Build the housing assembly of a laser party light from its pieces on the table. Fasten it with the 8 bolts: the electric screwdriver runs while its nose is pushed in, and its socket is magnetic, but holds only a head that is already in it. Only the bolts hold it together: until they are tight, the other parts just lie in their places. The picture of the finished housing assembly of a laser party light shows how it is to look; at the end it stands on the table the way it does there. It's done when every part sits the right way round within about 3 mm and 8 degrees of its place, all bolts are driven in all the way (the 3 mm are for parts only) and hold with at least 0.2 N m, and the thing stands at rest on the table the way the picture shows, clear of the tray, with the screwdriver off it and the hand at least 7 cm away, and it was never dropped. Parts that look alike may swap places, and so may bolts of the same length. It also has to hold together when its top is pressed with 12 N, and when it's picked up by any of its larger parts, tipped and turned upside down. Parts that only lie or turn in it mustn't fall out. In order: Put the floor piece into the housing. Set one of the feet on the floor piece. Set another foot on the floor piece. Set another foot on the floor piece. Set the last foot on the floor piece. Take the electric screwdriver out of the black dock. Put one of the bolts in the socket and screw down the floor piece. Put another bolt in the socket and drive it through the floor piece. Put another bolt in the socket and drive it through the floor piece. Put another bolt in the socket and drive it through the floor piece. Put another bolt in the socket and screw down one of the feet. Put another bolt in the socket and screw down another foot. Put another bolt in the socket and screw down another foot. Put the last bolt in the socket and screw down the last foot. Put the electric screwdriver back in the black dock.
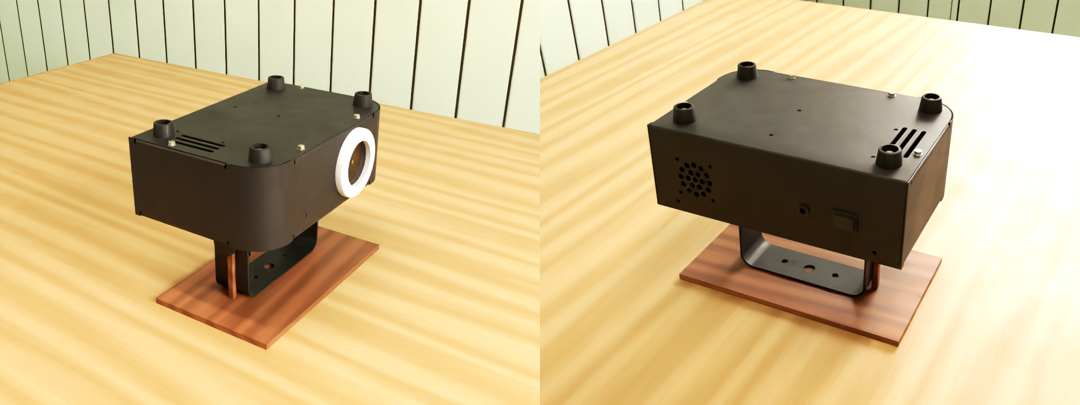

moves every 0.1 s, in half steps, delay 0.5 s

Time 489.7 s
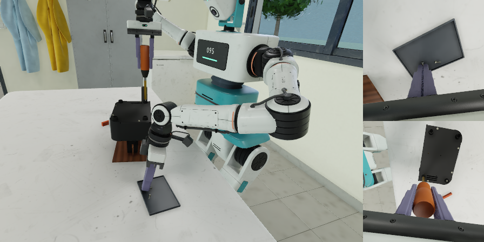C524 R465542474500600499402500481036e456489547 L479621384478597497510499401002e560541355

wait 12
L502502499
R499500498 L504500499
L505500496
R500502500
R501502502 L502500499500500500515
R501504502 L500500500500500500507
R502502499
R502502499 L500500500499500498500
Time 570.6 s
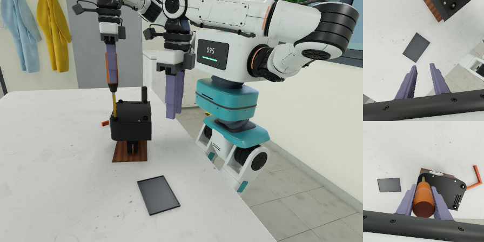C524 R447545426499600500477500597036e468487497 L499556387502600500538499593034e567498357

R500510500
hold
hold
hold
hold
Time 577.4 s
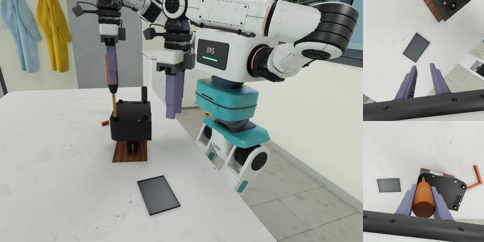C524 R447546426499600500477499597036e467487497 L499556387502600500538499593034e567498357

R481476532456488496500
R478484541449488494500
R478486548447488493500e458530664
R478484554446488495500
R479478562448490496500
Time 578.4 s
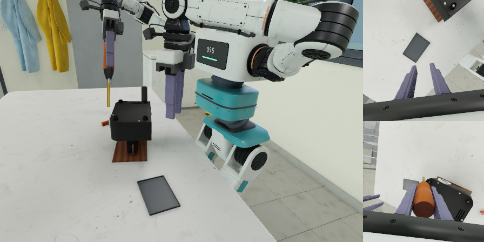C524 R440537440507585448466552579036e455490542 L499556387502600500538499593034e567498357

R483474594472494503500
R487478597473494503500
R488482601478496503500
R488488601482496504500
R492494600485496505500
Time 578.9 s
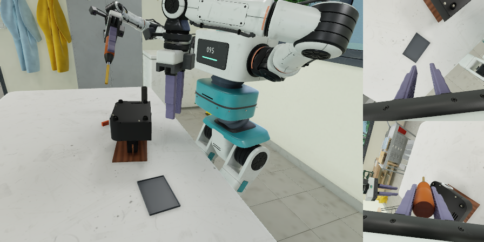C524 R434530462511557419461578550036e460509576 L499556387502600500538499593034e567498357

R494500601489496506500
R501510601496496506500
R506522599504496507500
R513536595515496508500
R518550589528496507500e530516515
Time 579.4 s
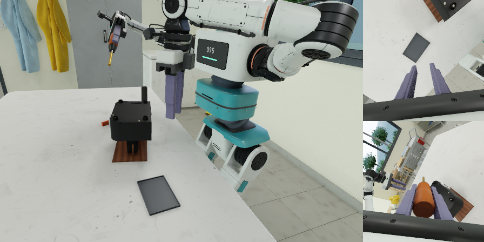C524 R430525489513539409456585530036e475520595 L499556387502600500538499593034e567498357

R523558585536496507500 Le501496502
R523560585541498507500e525512511
R525558587543498509500
R526556588542496507500
R524548591544496506500
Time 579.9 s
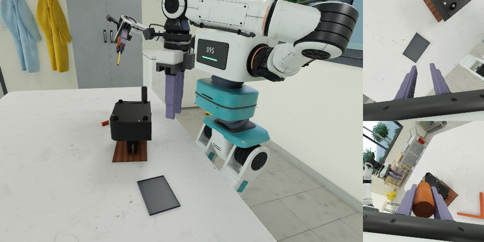C524 R432531516512543410449580532036e488524604 L499556387502600500538499593034e567498357

R521544594544498506500
R521536599544498506500e516508505
R521528600546498505500
R519520601546498505500
R518514604546498505500e526484508
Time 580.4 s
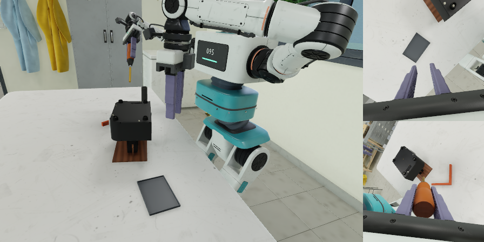C524 R438547540509574433442559557036e496527607 L499556387502600500538499593034e567499357

R519510606544498506500e535472509
R519506601542498505500e539468510
R517504587537498504500e536472507 Le500506500
R509504558526498502500
R503506528513500500500e515488501
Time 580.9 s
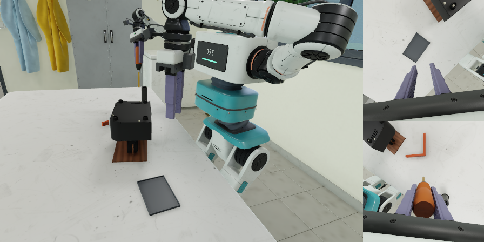C524 R443554566504595468438527574036e502528609 L499556387502600500538499593034e567499357

R499504511504500501500
R501504502
Re504492501
hold
hold
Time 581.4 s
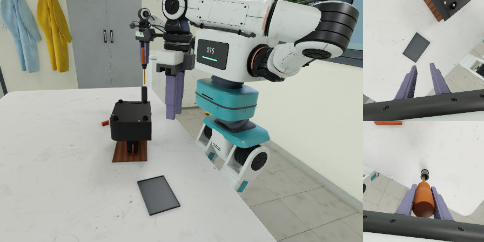C524 R447556588500600499436501577036e511522611 L499556387502600500538499593034e567498357

hold
hold
hold
hold
hold
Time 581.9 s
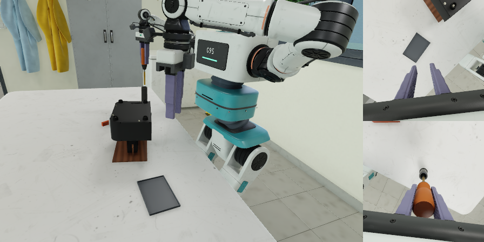C524 R447557588500600500436500577036e513519611 L499556387502600500538499593034e567498357

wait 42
R500500500
R499510498
R499524496e513488500
R499542496e522474501
R499558496e523472501
R497570497
R500574500
R500568500
R502562499
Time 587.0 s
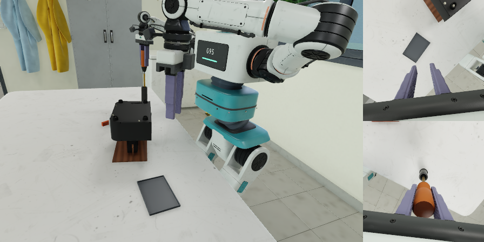C524 R447562588500600500436500577036e514518611 L499557387502600500538499593034e567499357

R502546499
R502532499
R502518499
R500510500500500500525
hold
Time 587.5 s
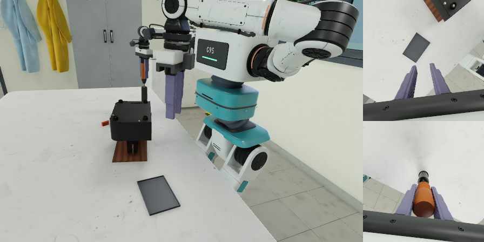C524 R447581587500600500436500577036e518514611 L499556387502600500538499593034e567498357

hold
hold
hold
hold
hold
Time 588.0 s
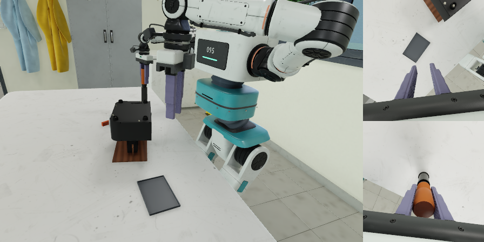C524 R447588587500600500436500577036e518514611 L499556387502600500538499593034e567498357

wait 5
R500496500
R500480500
R500460500
R500434500e503504501
R500414500
R500406500 L500500500
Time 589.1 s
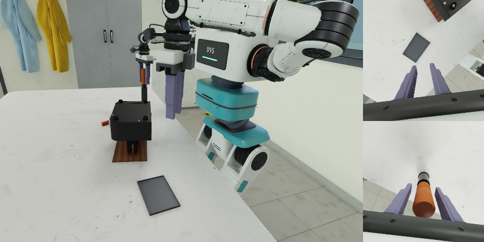C524 R447588587500600500436500577061e518514611 L499556387502600500538499593034e567498357

R500408500e488480496
R500426500e492468494
R500448500e496470493
R500472500500500500500
hold
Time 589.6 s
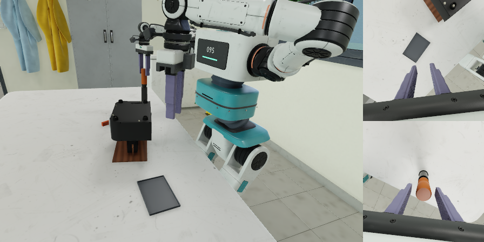C524 R447571587499600500436500577061e518514611 L499556387502600500538499593034e567498357

hold
hold
hold
hold
hold
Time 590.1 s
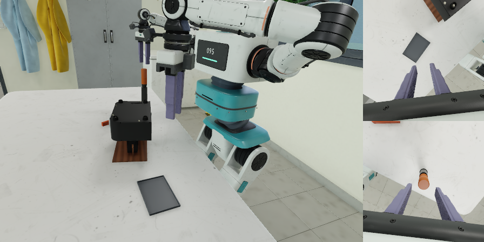C524 R447556587499600500436500577061e517509610 L499556387502600500538499593034e567498357

hold
hold
hold
hold
hold
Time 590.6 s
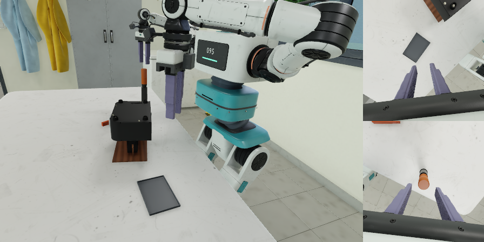C524 R447557588499600500436500577061e517508610 L499556387502600500538499593034e567498357

hold
hold
hold
hold
hold
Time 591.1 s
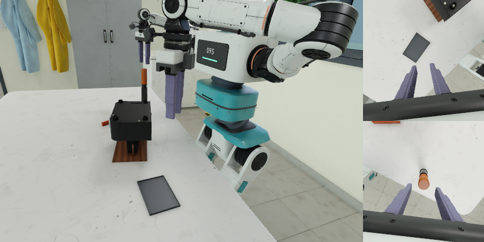C524 R447557587499600500436500577061e517508610 L499556387502600500538499593034e567498357

done
